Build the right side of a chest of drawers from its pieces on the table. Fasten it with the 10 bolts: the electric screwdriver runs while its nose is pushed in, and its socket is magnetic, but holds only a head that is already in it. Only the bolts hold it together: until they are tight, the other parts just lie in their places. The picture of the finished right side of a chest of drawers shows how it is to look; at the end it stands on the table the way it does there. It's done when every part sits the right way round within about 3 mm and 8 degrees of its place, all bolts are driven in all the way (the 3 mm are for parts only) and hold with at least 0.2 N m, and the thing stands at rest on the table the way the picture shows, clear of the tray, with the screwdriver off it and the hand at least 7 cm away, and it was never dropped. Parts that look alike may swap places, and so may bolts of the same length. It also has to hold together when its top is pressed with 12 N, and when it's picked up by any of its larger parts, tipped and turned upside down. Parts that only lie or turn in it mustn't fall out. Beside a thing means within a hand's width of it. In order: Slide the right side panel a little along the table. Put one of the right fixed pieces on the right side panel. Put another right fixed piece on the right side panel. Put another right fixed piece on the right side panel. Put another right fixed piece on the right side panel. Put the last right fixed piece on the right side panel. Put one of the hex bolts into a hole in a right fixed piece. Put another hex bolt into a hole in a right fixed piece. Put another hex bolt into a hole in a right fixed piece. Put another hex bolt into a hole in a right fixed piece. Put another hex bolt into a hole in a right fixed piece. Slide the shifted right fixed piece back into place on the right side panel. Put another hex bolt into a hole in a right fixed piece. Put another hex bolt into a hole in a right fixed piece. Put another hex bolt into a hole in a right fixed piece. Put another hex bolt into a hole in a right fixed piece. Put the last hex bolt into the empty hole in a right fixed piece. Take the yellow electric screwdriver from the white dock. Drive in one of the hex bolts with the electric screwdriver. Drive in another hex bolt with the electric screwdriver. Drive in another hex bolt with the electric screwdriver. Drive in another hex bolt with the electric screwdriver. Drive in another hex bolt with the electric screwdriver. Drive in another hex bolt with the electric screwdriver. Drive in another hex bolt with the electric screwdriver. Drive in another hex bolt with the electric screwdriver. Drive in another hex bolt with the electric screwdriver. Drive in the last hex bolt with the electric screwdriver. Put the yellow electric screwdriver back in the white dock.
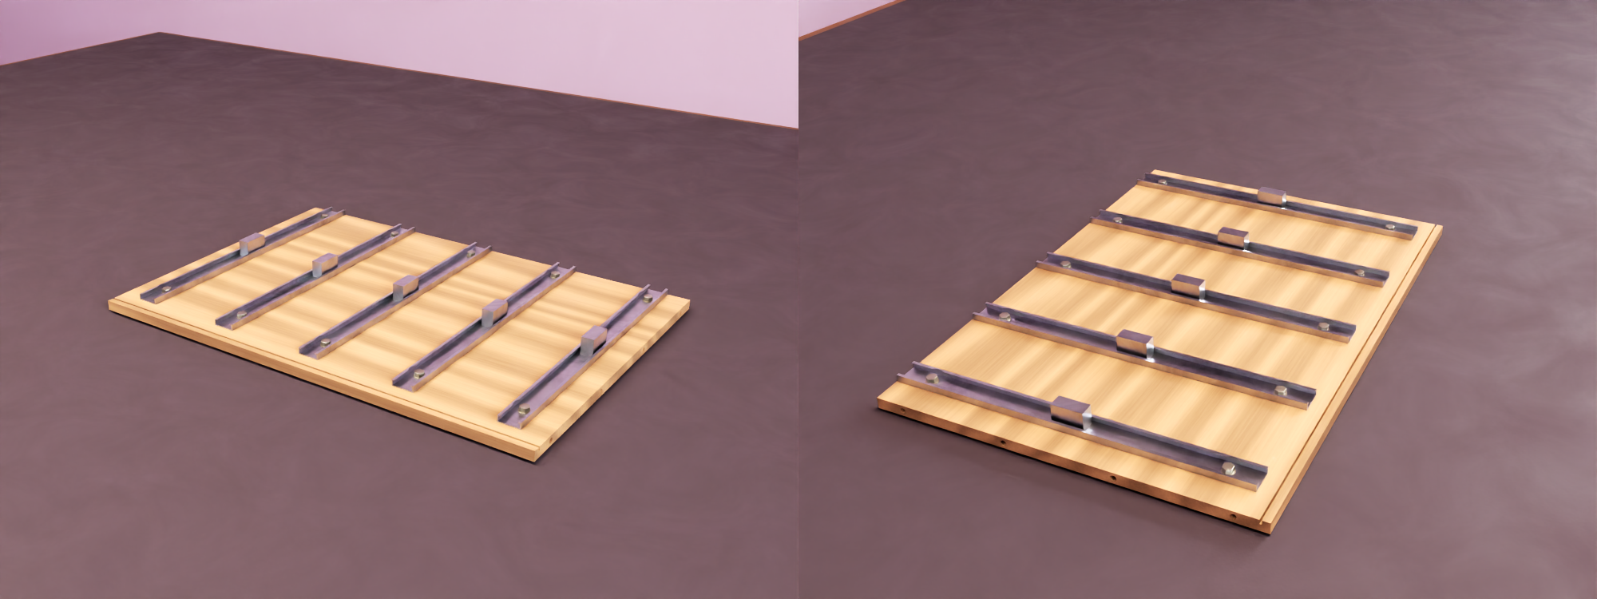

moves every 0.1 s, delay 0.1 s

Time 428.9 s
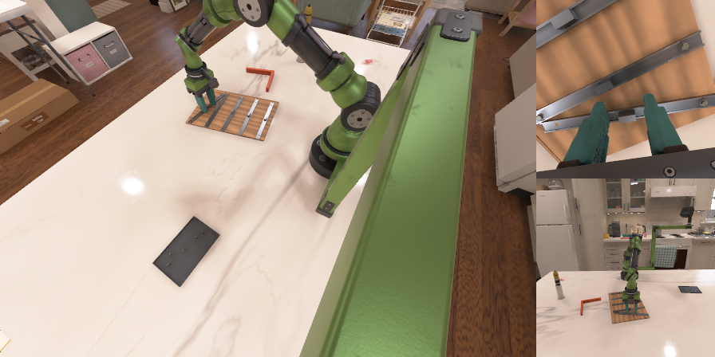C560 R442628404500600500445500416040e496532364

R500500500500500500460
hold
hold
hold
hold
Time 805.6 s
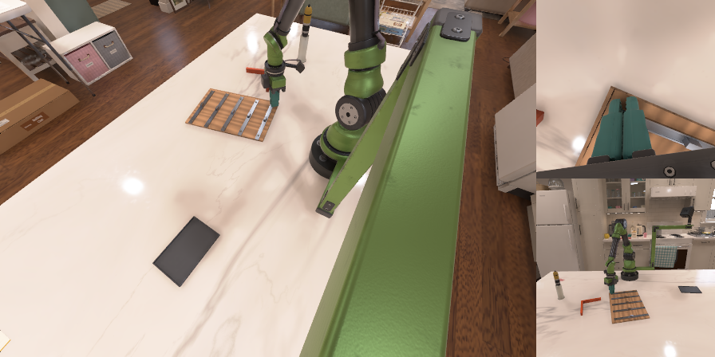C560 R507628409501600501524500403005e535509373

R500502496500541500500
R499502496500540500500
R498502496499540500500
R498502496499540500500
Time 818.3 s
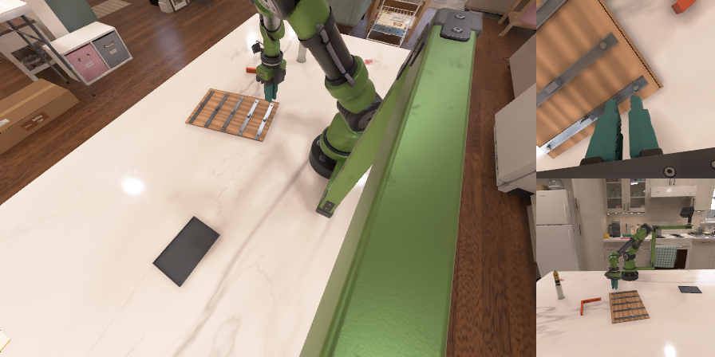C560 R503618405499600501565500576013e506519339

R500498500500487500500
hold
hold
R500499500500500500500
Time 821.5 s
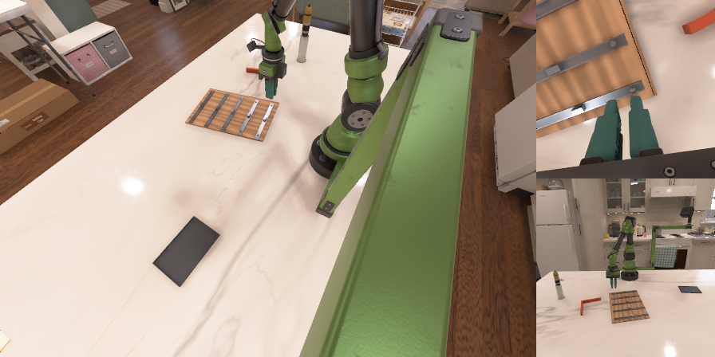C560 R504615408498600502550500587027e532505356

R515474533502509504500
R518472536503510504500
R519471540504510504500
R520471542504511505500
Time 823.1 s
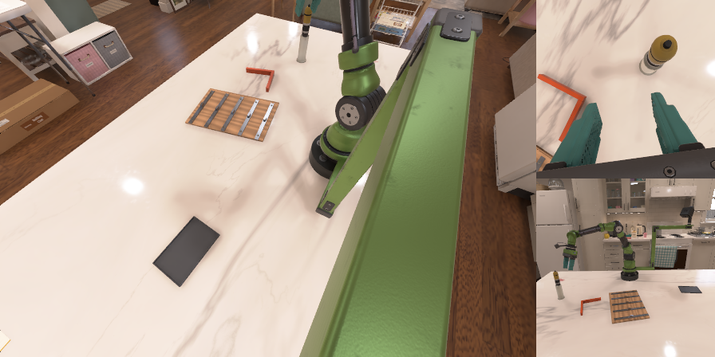C560 R538576480486593533592500539056e534516386

R513495525504506501500
R508497515503504501500
R503498507502502500500
hold
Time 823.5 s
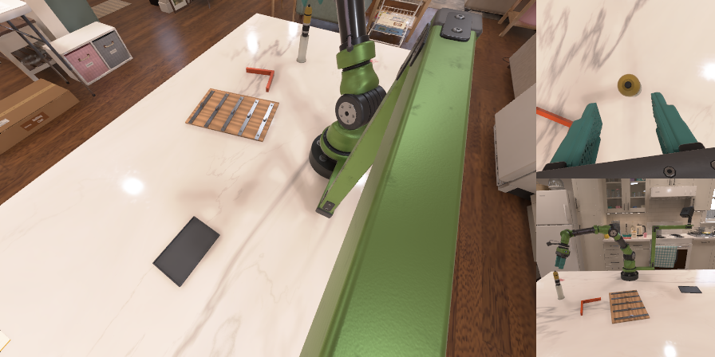C560 R543574489487592538595501531056e535519391

hold
hold
hold
hold
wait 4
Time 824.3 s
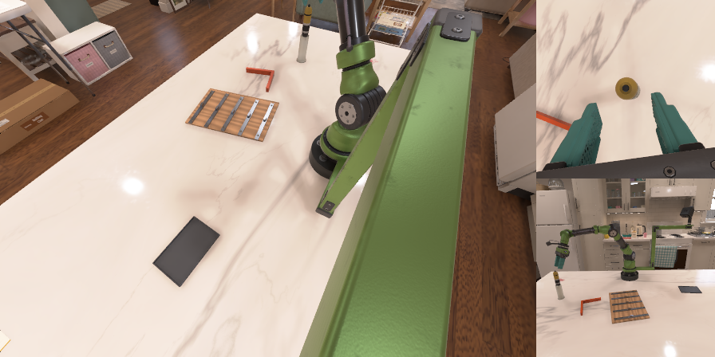C560 R543574489487591539595500531056e535519391

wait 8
R500502501
R501505502
R500509505
R499514509
R498520512
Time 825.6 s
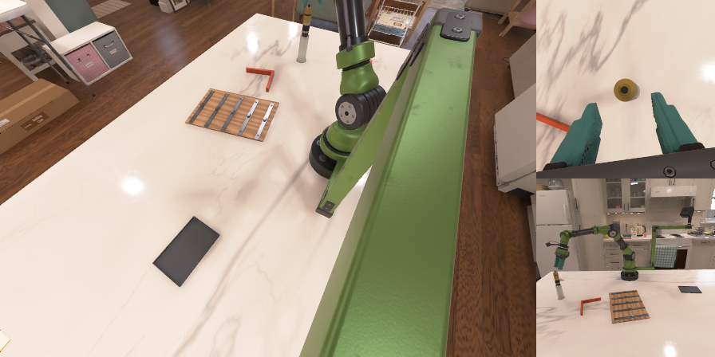C560 R543576490487591539595500531056e535520392

R498524514
R497525514
R496525513
R497522510
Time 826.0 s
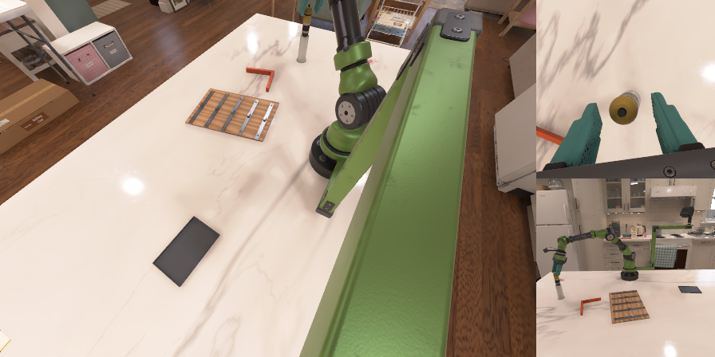C560 R542586497487591538595500531056e534527399

R497518507
R498512504
R499507502
R500503501
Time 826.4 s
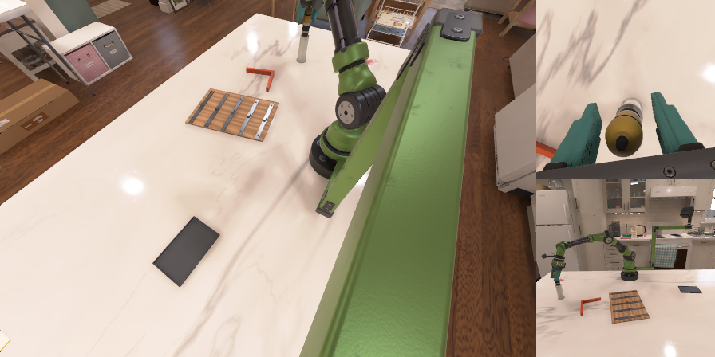C560 R541593499487591539595500531056e533530402

hold
R500500500
R500500500500500500460
R500500500500500500460
R500500500500500500460
hold
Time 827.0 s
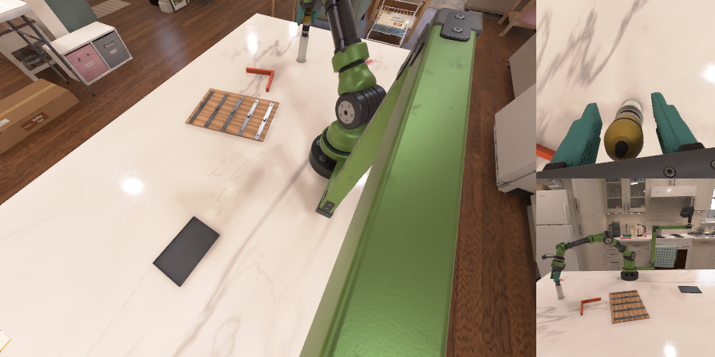C560 R541594499487591539595500531056e533530402

hold
R500500500500500500460
R500500500500500500490
R500500500500500500490
R500500500500500500490
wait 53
R500499500
R500497500
R500493500
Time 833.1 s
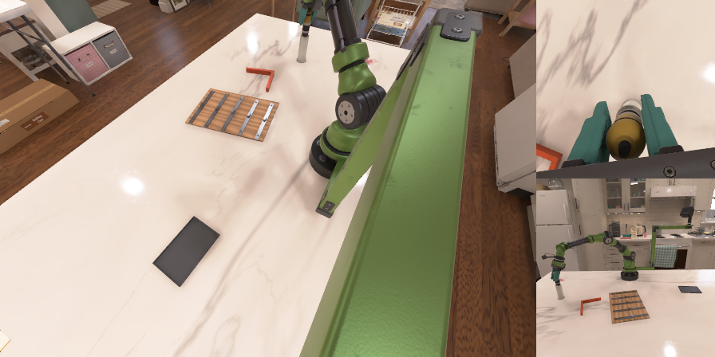C560 R540594499487591539595500531035e533530402

R499488500
R499481499
R499476499
R500471499
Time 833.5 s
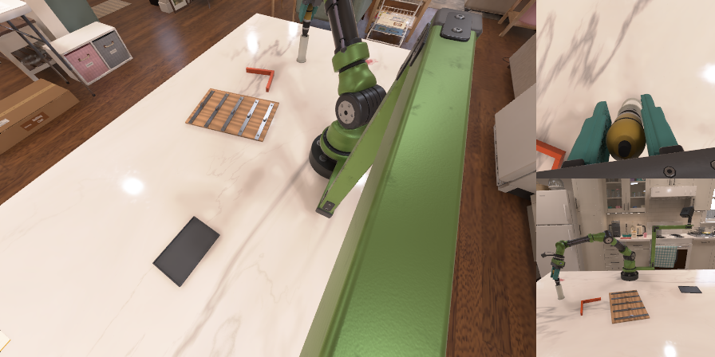C560 R540589499487591539595500531035e533529401

R501469499
R501468499
R500470499
R498471497
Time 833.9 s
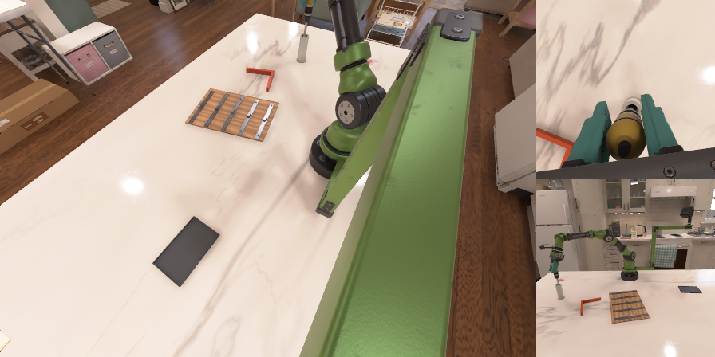C560 R540575499487591539595500531035e536527400

R497472494500499500500
R494477486500497500500
R489483476500495500500
R486491466500492500500
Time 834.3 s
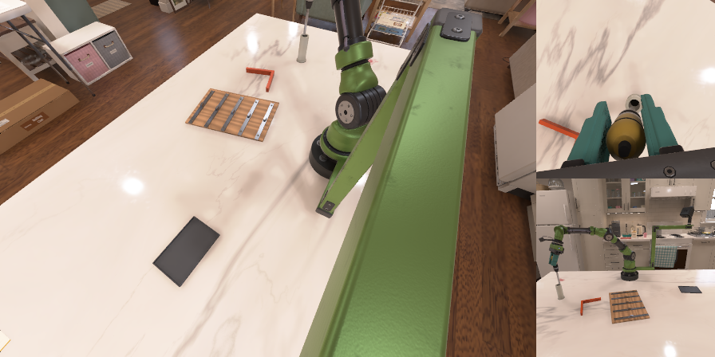C560 R538565494486591538594500533035e535522394

R483497458499491500500
R481501452499490500500
R479503450499490500500
R479505450499490500500
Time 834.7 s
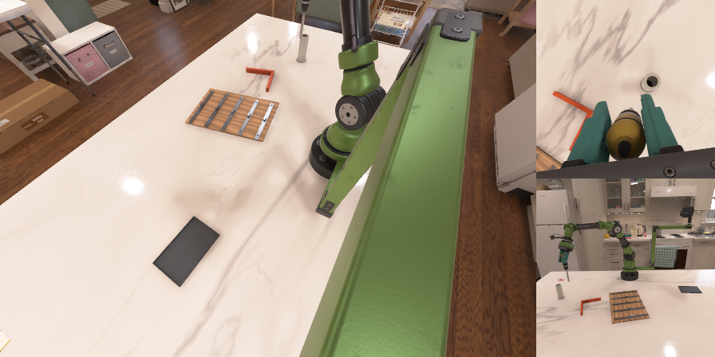C560 R531564476481591537589500546035e535510375

R480507451499490500500
R480508450500489500500
R480509449500490500500
R480510449499490500500
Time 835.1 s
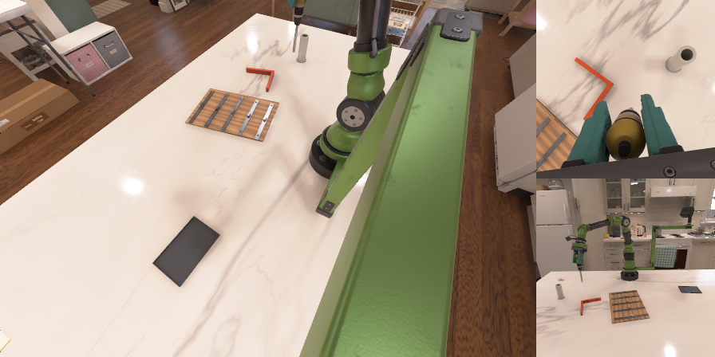C560 R522567455476591534581500559035e545502357

R481512450499490500500
R481514451499490500500
R481516452499490500500
R480516453499490500500
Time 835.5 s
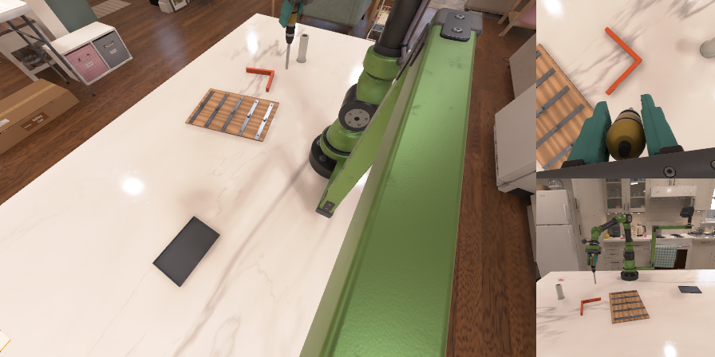C560 R515572436472591530573500568035e558500349

R479517455500491500500
R481519459500492500500
R485521464499493500500
R491520474499495500500
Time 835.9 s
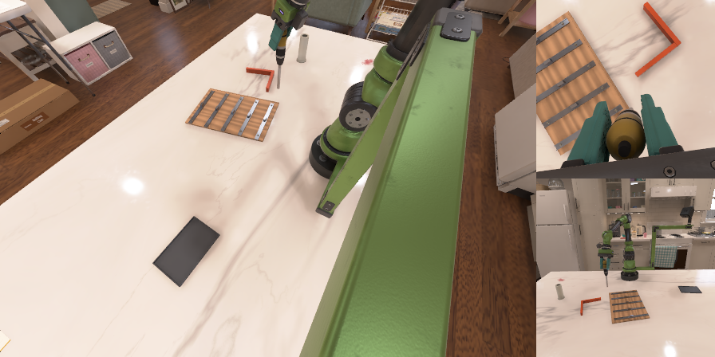C560 R507580418468591526563500578035e568501344

R495517483500496500500
R498512492
R499508497
hold
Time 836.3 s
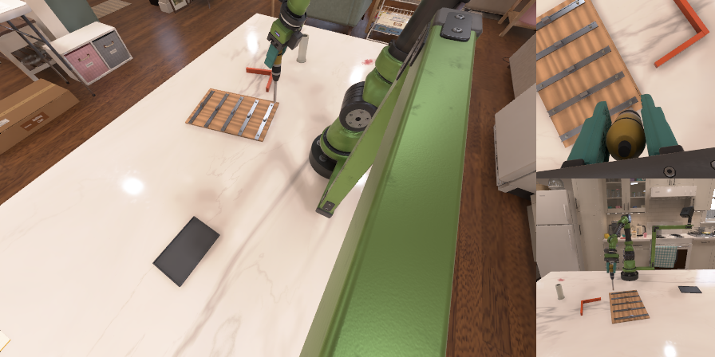C560 R504588410467591524558500581035e569501344

hold
hold
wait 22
R500500501
R498501502
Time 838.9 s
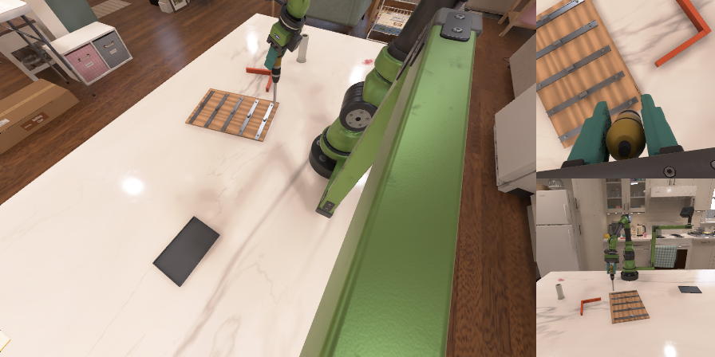C560 R504588410467591524558500581035e569501344

R495503504
R493504505
R493504504
R496504503
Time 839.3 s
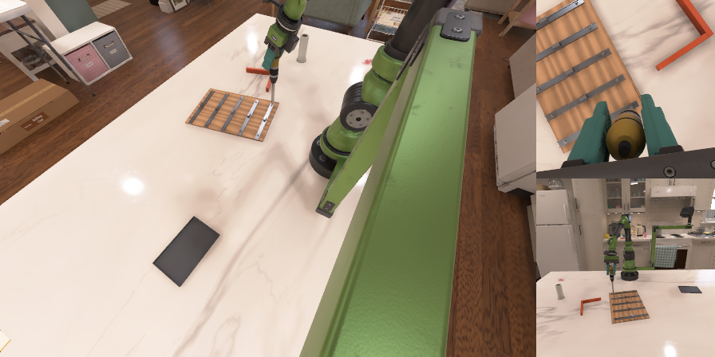C560 R501590411467591524558500581035e565501346

R499504502
R501503500
R501503499
R500503500
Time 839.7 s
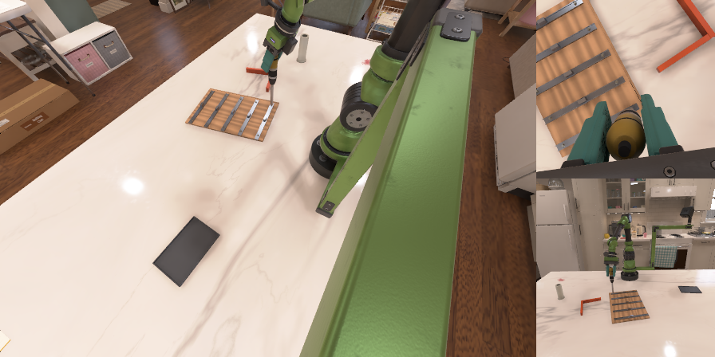C560 R501592412467591524558500581035e563500347

R500505500
R500506500
R500507500
hold
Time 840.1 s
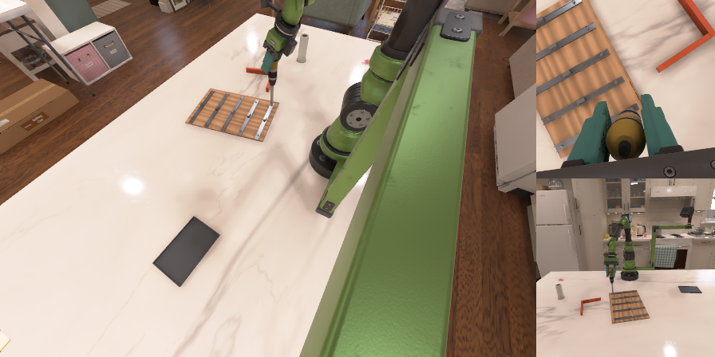C560 R501593412467591524558500581035e562500347

R500505499
hold
hold
hold
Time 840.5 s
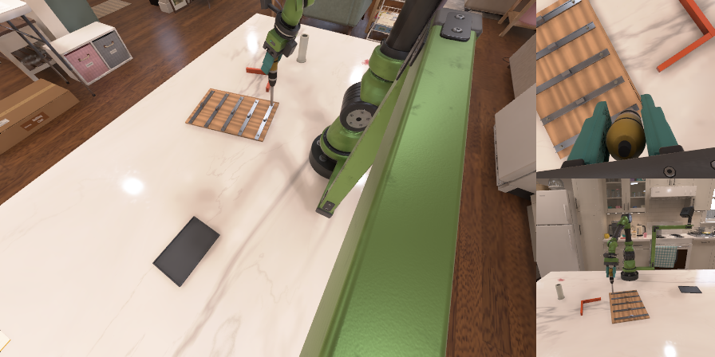C560 R501593412467591524558500581035e562500347

R500505499
hold
R501505499
hold
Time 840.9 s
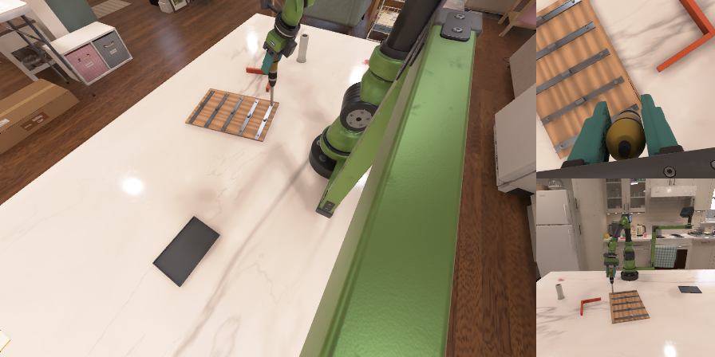C560 R501594412467591524558500581035e561500347

R501505500
hold
hold
hold
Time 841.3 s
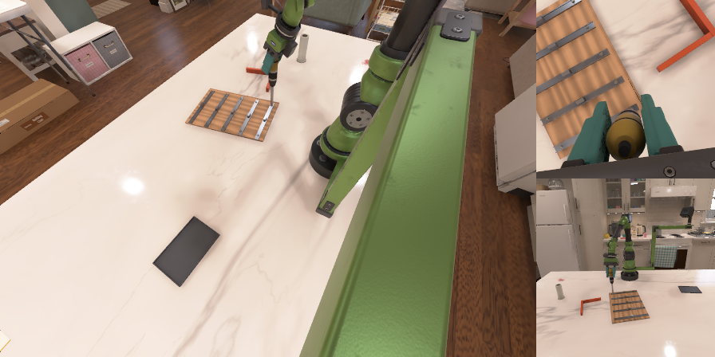C560 R501594412466591523558501581035e561500347

hold
hold
hold
hold
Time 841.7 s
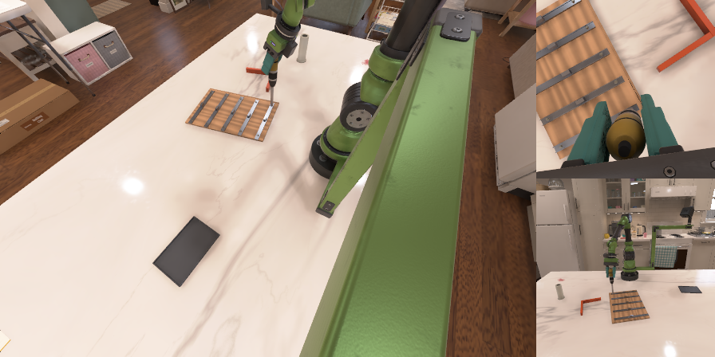C560 R501594412466591523558501581035e561500347

hold
hold
hold
hold
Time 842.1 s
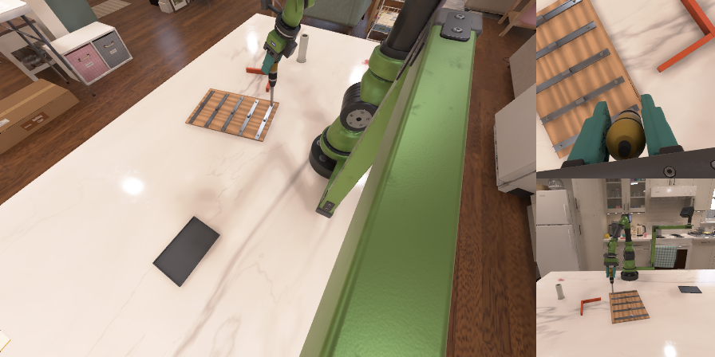C560 R501594412466591523558500582035e561500347

hold
hold
hold
hold
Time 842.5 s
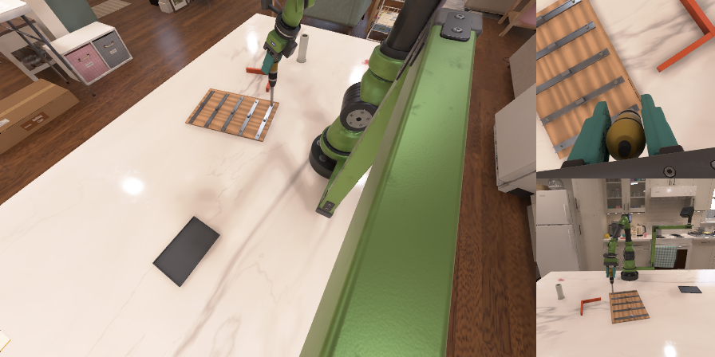C560 R501594412466591523558501581035e561500347

hold
hold
hold
hold
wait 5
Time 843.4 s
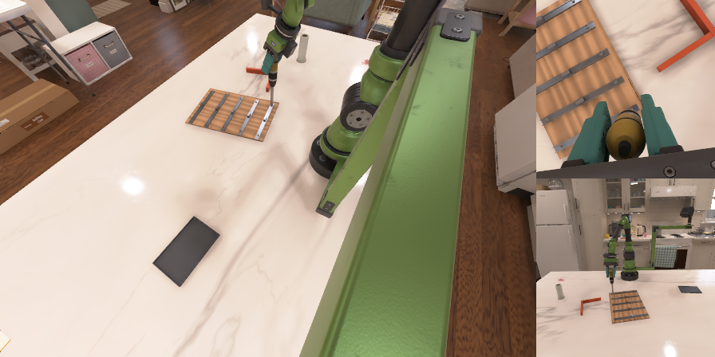C560 R501594412466591523558501581035e561500347

hold
hold
hold
hold
hold
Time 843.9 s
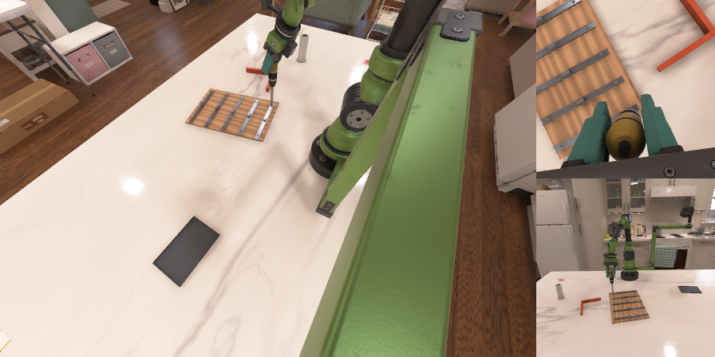C560 R501594412466591523558501581035e561500347

hold
hold
hold
hold
hold
